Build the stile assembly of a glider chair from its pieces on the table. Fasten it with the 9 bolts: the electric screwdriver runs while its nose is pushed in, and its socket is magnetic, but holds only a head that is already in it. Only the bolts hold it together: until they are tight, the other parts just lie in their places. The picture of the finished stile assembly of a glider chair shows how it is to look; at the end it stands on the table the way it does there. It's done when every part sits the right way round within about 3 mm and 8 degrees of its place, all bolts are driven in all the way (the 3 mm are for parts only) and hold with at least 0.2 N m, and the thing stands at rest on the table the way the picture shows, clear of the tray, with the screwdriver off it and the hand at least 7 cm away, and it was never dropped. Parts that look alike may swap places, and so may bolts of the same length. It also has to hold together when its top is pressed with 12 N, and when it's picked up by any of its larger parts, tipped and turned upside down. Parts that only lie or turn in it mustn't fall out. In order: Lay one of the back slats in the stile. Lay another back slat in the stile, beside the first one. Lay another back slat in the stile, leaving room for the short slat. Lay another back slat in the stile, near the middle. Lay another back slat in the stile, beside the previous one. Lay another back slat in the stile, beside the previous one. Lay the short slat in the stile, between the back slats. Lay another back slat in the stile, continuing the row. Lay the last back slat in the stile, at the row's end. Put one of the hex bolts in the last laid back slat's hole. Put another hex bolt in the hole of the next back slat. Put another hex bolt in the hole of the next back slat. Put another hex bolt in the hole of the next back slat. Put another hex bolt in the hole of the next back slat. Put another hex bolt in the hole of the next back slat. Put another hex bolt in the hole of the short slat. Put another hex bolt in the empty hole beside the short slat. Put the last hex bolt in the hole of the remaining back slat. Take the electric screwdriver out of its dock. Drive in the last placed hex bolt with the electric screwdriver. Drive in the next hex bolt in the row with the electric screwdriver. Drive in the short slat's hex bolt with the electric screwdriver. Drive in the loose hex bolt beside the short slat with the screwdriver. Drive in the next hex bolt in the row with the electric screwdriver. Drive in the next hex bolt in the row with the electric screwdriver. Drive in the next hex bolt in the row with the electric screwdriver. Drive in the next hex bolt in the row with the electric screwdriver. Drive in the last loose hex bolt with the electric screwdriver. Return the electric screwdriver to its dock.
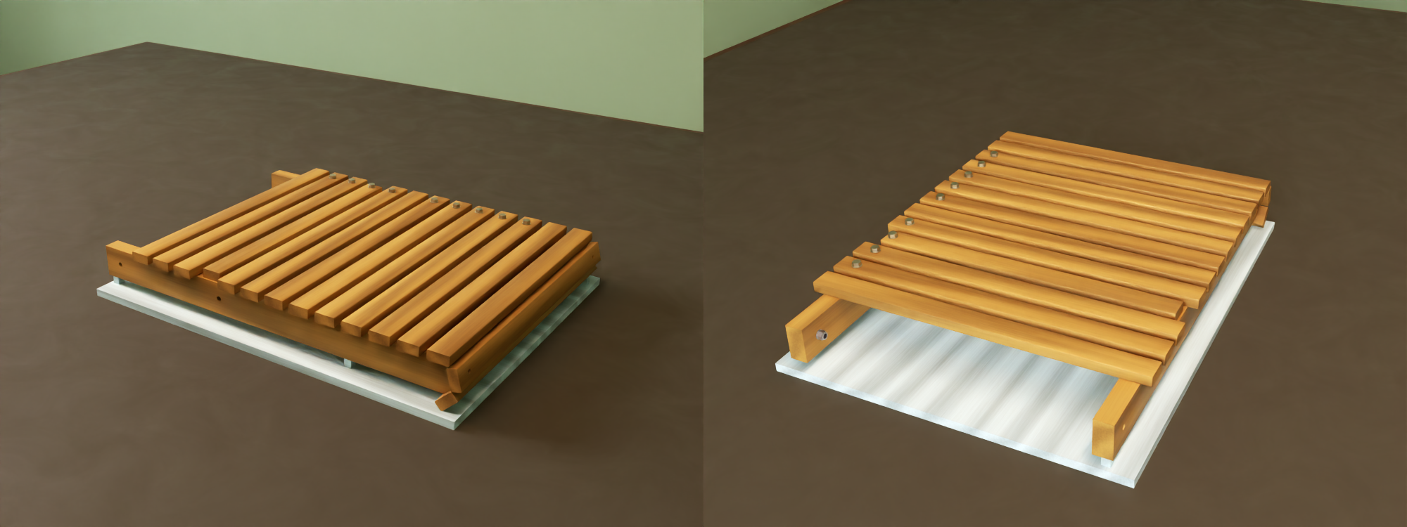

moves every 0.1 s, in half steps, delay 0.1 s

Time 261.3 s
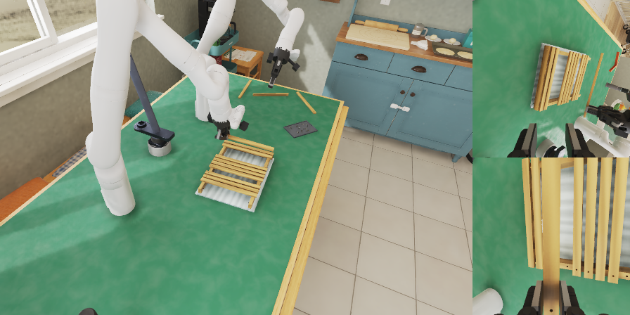C542 R498684475511592537467538414015e435555431 L548662546471569434497430428029e505565610

R499544522467498514500e532534593 L529522609531494493500
R500552523463498516500 L527522609531494493500
R499560520465498515500 L525522608531492493500
R499566515471498513500 L527524607531492493500
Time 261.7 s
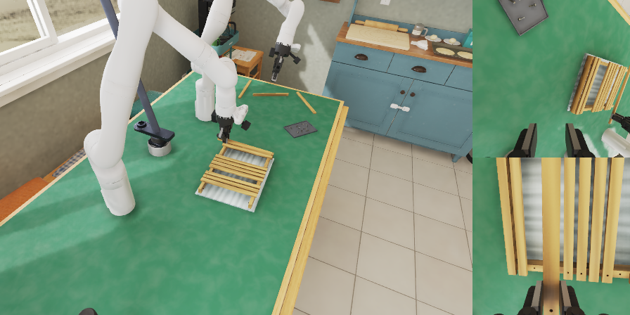C542 R498692479501599515465515407015e442561448 L553667569478583449498447415029e502563609

R498558507484498508500 L531524608531492491500
R497542503 L533524607529492492500
R499522498 L531522608531492491500e501500502
R498508501500500500500 L528524607531492491500
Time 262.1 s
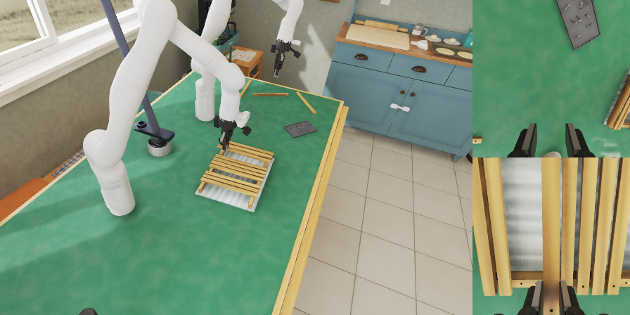C542 R498703481495600502466500406015e449570460 L558671589484592464501464407029e501562608

L528522605530490489500
L528522605528490490500
L528520599528492490500
L525518587524492491500
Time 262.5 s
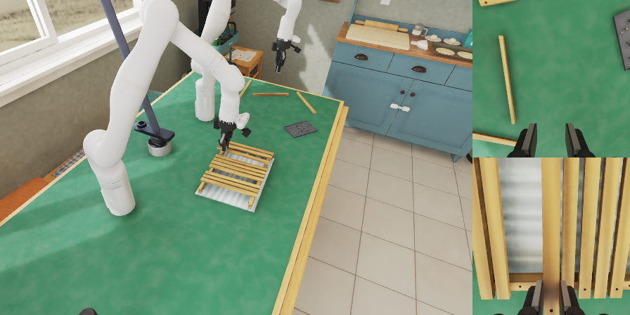C542 R498705481495600502466500406015e449570461 L565676614493599485507486401029e502562609

L520514567520494491500
L513512548514496493500
L507506525
L503502508504500499500
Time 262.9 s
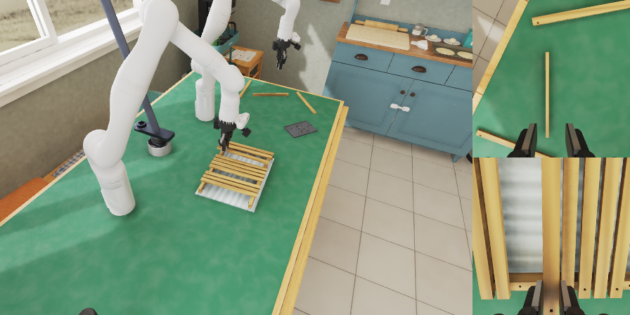C542 R498705481495600502466500406015e449570461 L568679629499600499511499401029e503563609

hold
hold
hold
hold
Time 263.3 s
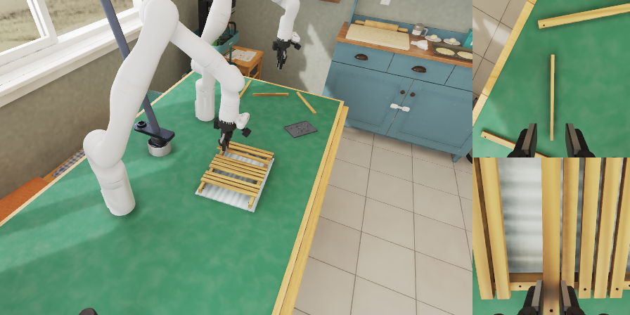C542 R498705481495600502466500406015e449570461 L569679630500600500511500401029e503563608

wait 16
R500506500 L500508500
R500520500 L496526499
R500528500 L489550498500500500503
R500526500499500498500 L484572497
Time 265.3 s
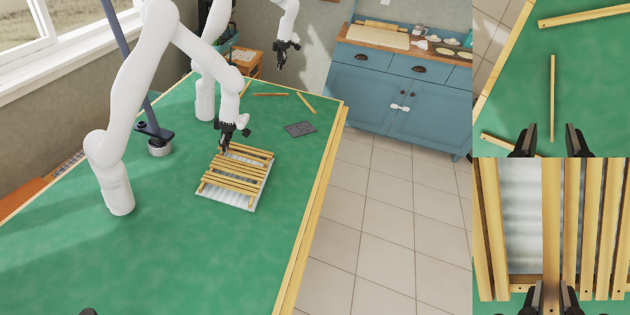C542 R498706481495600502466500406015e450571461 L569681630500600500511500401029e503563609

R500516500 L482588496500500500496
R497512499 L479598495
R500508500 L481594494502502499496
L486586497
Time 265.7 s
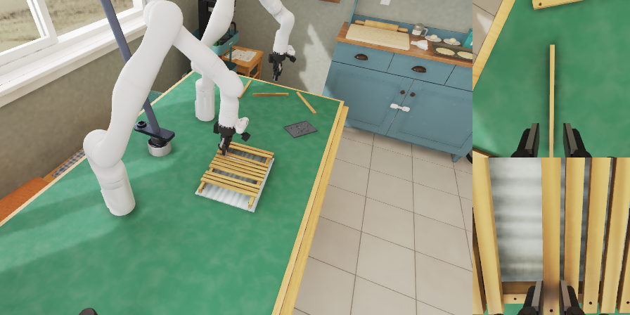C542 R498710481496600501466500406015e452572463 L565699629499600500511500401025e509567613

L490574497
L494564500
L497550499
L500534500
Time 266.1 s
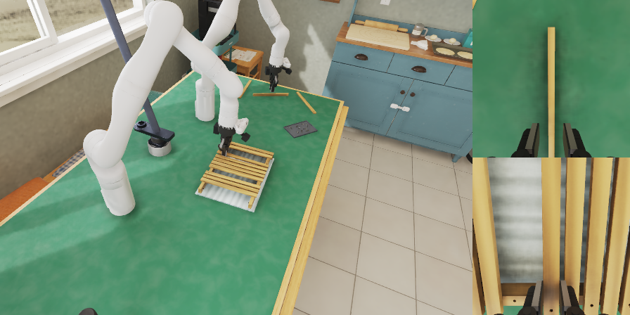C542 R498711481496600501466500406015e452573463 L563715629499600500510500401024e516573618

L500520500
L500514500
L500510500
hold
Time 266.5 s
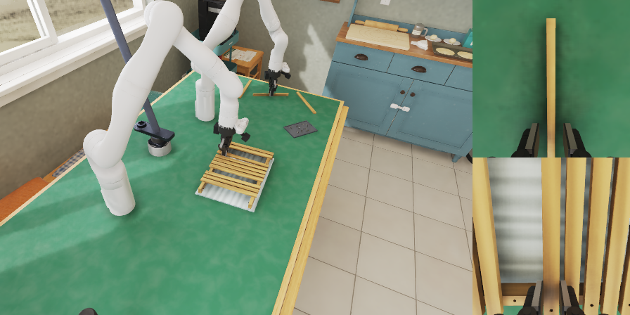C542 R498711481496600501466500406015e452573463 L563721629499600501510501401024e519576619

L500502500500500500483
hold
hold
hold
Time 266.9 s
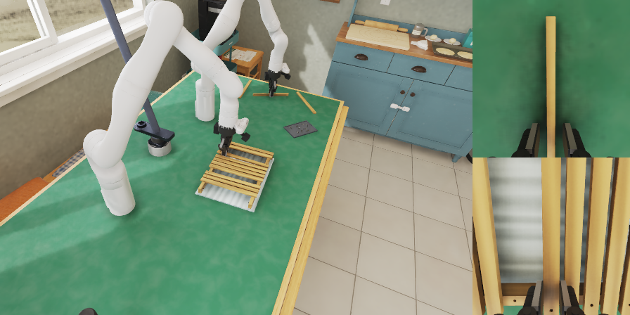C542 R498711481496600501466500406015e452573463 L563722629499600501510501401017e520577619

hold
hold
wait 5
Re521496469 Le519490465
hold
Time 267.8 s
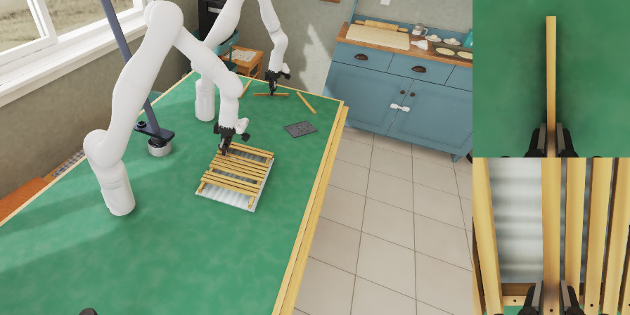C542 R498711481496600501466500406015e452573463 L563722629499600501510501401007e520577619

hold
L499498503
hold
hold
L500500500
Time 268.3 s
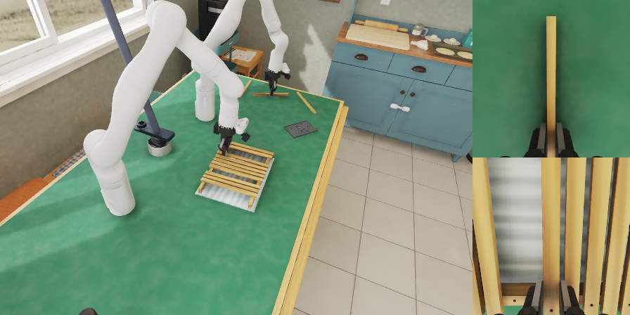C542 R498711481495600501466500406015e455572459 L563722629499600501510501401007e522576615

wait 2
R500500500500500500504 L500490500
L499472498
L500446494499506498500
R500500500 L497424480496516501500
R500492500 L493414462492532503500
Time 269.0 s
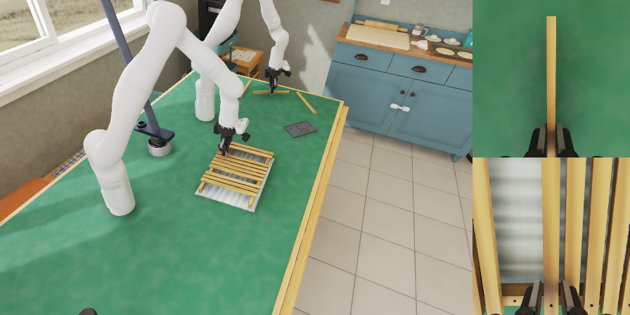C542 R498711481495600501466500406019e455572459 L562716628500600500509500400007e519572613

R499480498 L486416443489550504500
R500470500 L480426428486560503500
R500472500 L481434420484564502500
R501472496502500499500 L480446411483566500500
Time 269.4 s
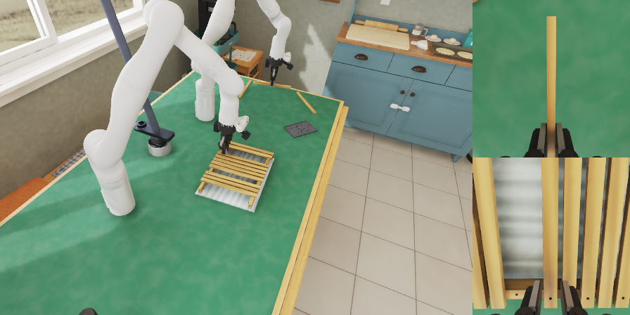C542 R498707481496600502466500406019e453570458 L560699617498600495477494403007e507564608

R501468485509502495500 L479460403483566500500
R504456469518504491504 L477472396482564498500
R501442457527504488500 L477480396482564496500
R502430452531504485500 L476482398481562494500
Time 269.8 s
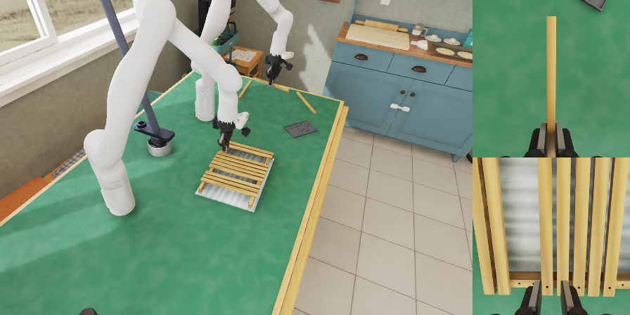C542 R498701478499600508465507407019e449565450 L556689597494599486435485425007e500561605

R500430453531504485500 L476480400481560494500e491502510
R501434457529502487500 L477480402481558494500
R502438459527502488500 L478482404480556492500
R501442461527502488500 L478482404479554490500
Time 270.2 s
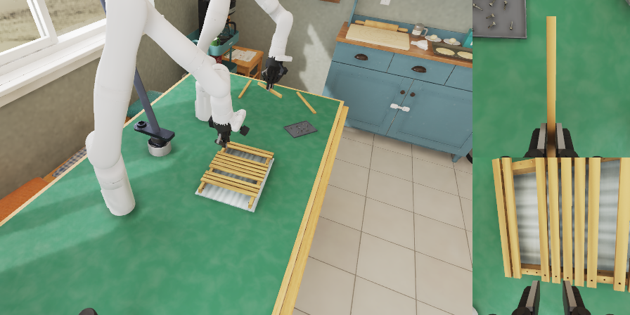C542 R498688469509596526464528411023e437555429 L552686579490597478411481457007e498560606

R501446461526502490500 L478484404479554489500
R501444461526504490500e456488450 L479484403478556487500
R500444460528504490500 L479484403478556487500
R499444458527502488500 L481482401477556485500
